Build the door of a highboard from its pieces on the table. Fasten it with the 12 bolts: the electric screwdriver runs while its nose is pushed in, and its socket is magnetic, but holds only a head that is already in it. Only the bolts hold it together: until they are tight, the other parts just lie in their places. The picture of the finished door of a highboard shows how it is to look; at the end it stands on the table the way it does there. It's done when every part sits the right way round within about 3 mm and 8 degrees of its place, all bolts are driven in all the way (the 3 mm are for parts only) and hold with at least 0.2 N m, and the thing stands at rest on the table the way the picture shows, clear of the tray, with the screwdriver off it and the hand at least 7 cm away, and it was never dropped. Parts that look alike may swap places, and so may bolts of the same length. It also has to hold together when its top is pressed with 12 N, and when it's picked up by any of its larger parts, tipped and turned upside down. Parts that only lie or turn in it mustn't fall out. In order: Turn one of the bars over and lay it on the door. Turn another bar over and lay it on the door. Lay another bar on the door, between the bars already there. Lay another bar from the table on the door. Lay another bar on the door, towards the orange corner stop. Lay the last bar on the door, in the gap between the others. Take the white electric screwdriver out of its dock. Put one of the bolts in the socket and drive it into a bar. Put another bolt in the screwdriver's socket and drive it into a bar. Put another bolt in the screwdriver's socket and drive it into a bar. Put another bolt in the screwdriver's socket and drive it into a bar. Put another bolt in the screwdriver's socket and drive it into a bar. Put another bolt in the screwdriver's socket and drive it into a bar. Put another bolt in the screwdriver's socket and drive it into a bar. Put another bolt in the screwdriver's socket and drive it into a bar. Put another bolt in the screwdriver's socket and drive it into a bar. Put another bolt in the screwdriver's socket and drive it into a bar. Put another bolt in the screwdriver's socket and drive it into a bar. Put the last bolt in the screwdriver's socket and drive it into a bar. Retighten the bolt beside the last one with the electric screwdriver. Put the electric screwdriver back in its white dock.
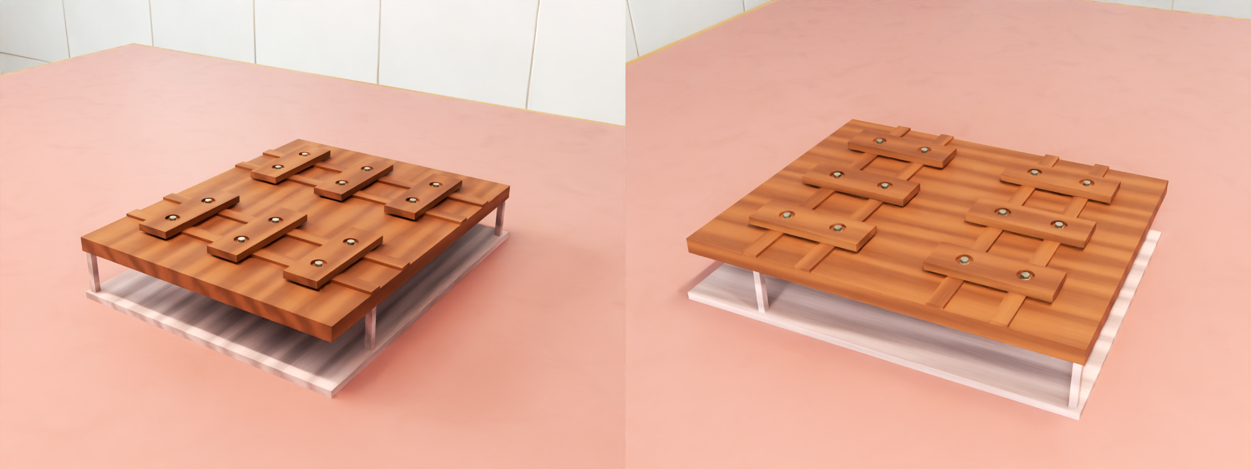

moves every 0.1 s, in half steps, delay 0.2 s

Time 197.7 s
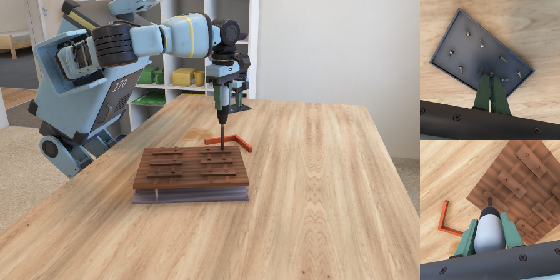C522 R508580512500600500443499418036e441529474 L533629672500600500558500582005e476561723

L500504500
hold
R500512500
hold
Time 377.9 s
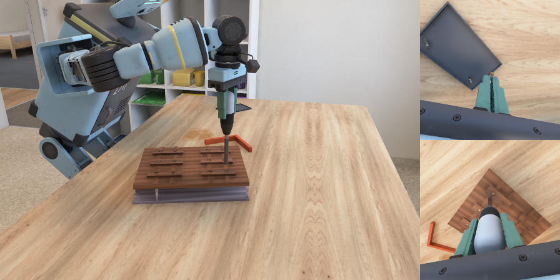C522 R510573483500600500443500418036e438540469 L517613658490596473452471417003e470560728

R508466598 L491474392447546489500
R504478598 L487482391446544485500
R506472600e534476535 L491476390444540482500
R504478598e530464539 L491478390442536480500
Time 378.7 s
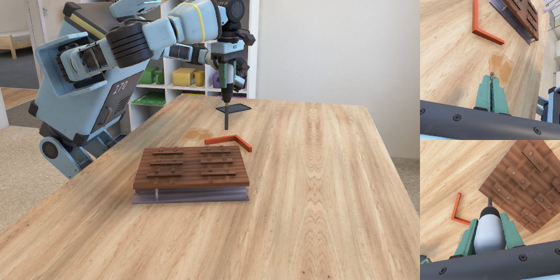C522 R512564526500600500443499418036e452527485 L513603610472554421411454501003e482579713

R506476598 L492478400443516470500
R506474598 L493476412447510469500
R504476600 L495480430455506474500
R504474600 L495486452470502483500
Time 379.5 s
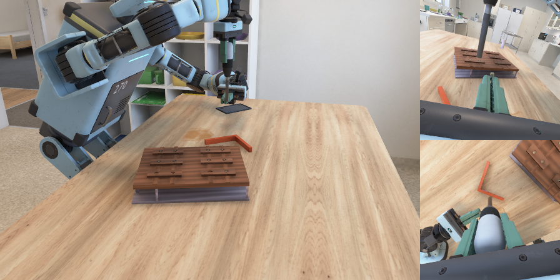C522 R514553569499600499443499418036e465518516 L511594578467507406406500533003e483600691

R500492522
R499496508
hold
hold
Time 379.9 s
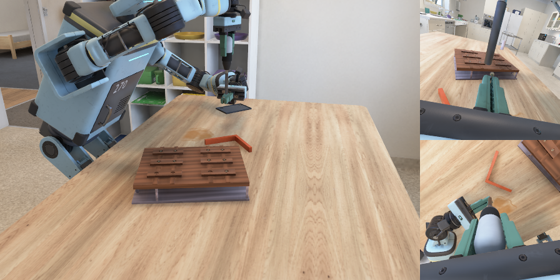C522 R514551578500600500443499418036e466517521 L511594578467507406406500533003e483601691

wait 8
R500498500
hold
R498500500
R494504503
R490506505
R488506505
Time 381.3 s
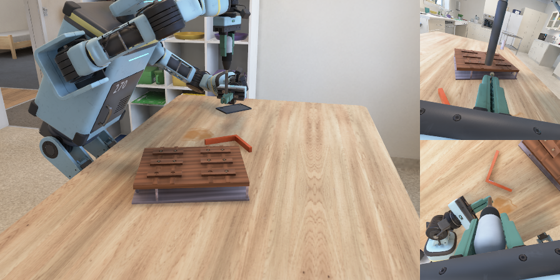C522 R513552578500600500443500418036e466517521 L511594578467507406406500533003e483600691

R490506503
R494510501
R500512500
R500512500
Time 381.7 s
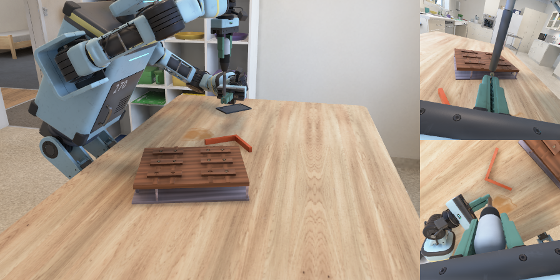C522 R511554579500600500443500418036e466518519 L511594578467507406406500533003e483600691

R500512500
R500514500
R500512498 L500496500498500500509
L500494500
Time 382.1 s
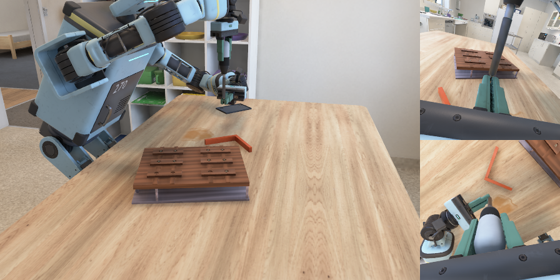C522 R511556579500600500443500418036e466519519 L511595578467508406406500533003e483600692

R500506500
hold
hold
R500502500 L500496500
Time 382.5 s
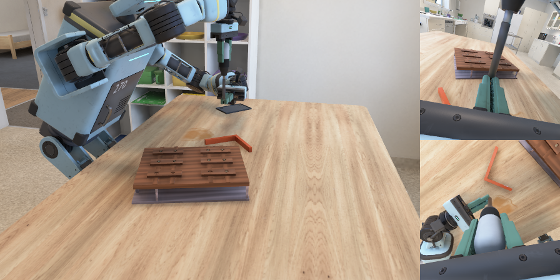C522 R511557579500600500443499418036e466519519 L511595578466508406406500534003e483600691

hold
R500502500500500500500
hold
hold
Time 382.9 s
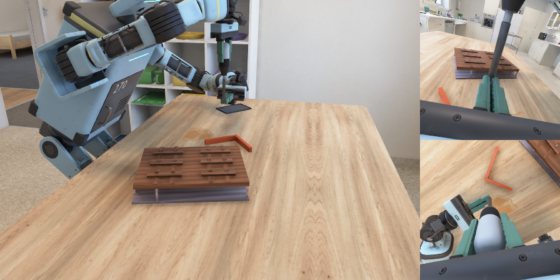C522 R511557579500600500443500418036e466519519 L511595578467508406406500534003e483601691

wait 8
R500502500
R500498500
R500496500 L500498500500500500514
hold
hold
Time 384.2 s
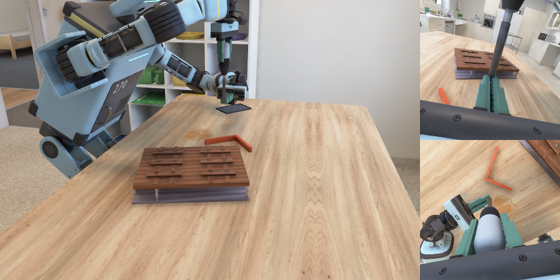C522 R511556579500600500443500418036e466519519 L511594578467508406406500534010e483600691

hold
R500490498 L501502506
R500480498 L506500518
R497480488 L511498529
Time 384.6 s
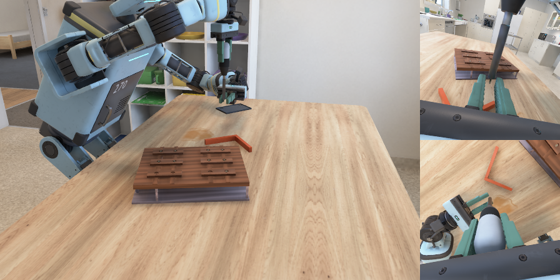C522 R511556579499600500443499418036e466519519 L511594579467508406406500533017e483600692

R495490470 L514500539504500498500
R492500444 L515506553511502489497
R490508421e477506432 L517512569518504480509
R488512407 L520518582525504473497e500450558
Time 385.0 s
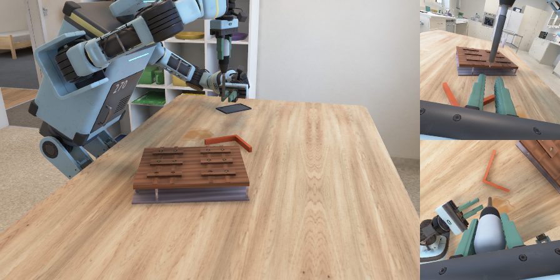C522 R510554572500600500443500418036e465519513 L514595588467512407406502534014e482597697

R488514403 L522522594531506467500
R486516401 L524522600533508466500
R488516399 L524524602533510466500
R488514399e457516430 L524524602533510466500
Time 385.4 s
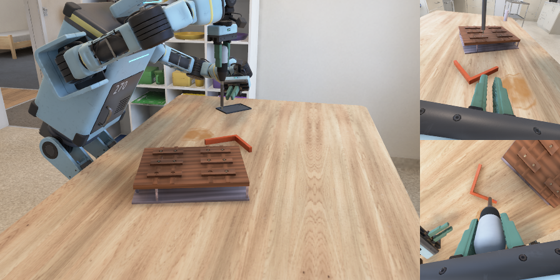C522 R508558551500600500443500418036e458522496 L519599608469539414409515540011e481586710

R486514401 L525524604535512468500
R484516401 L527522606535514470500
R486518401 L527522606535516472500
R488516401 L527520604535516472500
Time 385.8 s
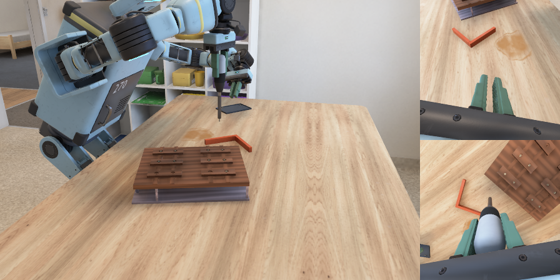C522 R505562528500600500443500418036e448527481 L524604631475567430419525553011e478576718

R486514403e451514457 L525522606535516472500
R486514403 L525520606536518474500
R484512401 L527520606538520476500
R486514399 L529524604540520476500
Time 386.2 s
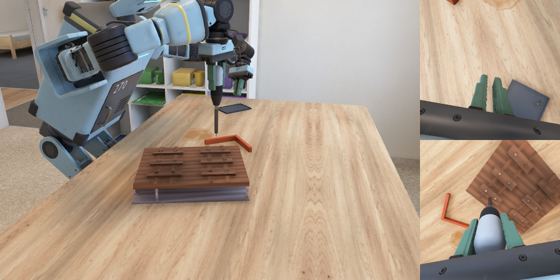C522 R502566506500600500443500418036e437531471 L530609655483587453432524569011e475570723

R486516399 L527530604540522478500
R486520407 L524538594538522480500
R490524419e466512481 L520546578536520482500
R492524437 L516544557531516487500
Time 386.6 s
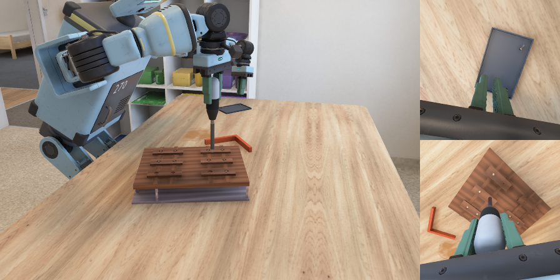C522 R499570484499600500443500418036e428536464 L536615677494598483448511584011e472567725

R494518458 L509534533521512492500
R498510478 L506522516512506495500
hold
R500498500 L500502500500500500500
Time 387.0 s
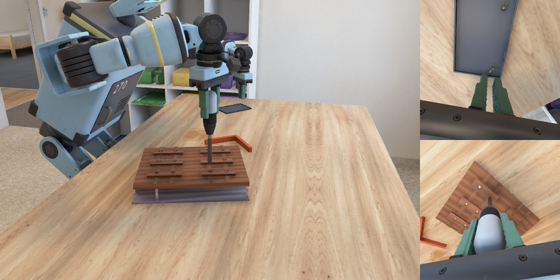C522 R498575474499600500443500418036e424538462 L538623686500600500456500590011e472568726

hold
hold
hold
hold
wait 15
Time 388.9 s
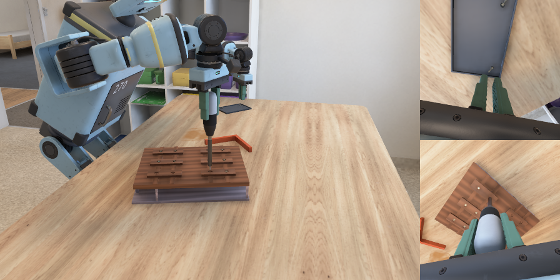C522 R498575474499600500443500418036e424538462 L538623686500600500456500590011e472568726

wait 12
R500502500
R502508502
R502512502
R500512500
R498512500
R498512500
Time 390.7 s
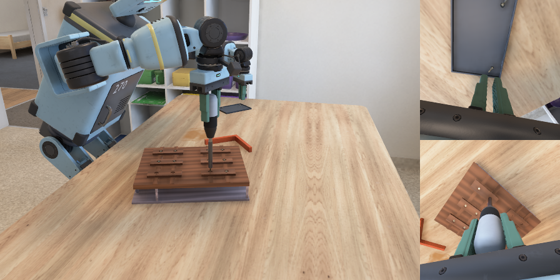C522 R498577474500600500443500418036e424539462 L538623686500600500456500590011e472568726

R500514500
R500512498
hold
hold
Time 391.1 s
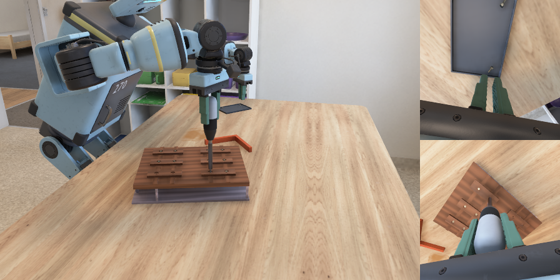C522 R498578474500600500443500418036e424539462 L538623686500600500456500590011e472568726

hold
hold
Re508532499
R500512498
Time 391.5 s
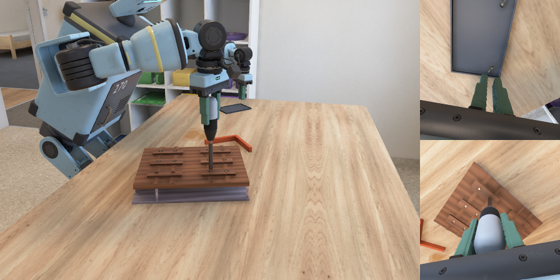C522 R498578474500600500443500418036e424539461 L538623686500600500456500590011e472568726

L498502498500504500500
L498504496500510500500
L491516495500516500500
L489524493500524500500
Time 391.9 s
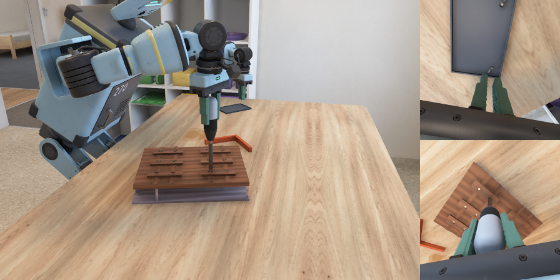C522 R498578474500600500443500418036e425543461 L538623686500600500458500591011e472570726

R498512498 L489526493500524500500
R500514500 L495522494500514500500
R500508500 L498516498
R500508500 L500512500
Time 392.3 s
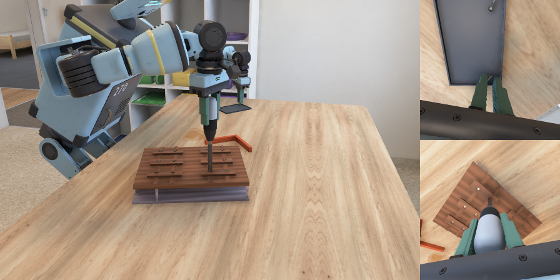C522 R498579474500600500443500418036e425544461 L535628685500600500473500596011e471571727

L500508500
R500510500
R500512500
hold
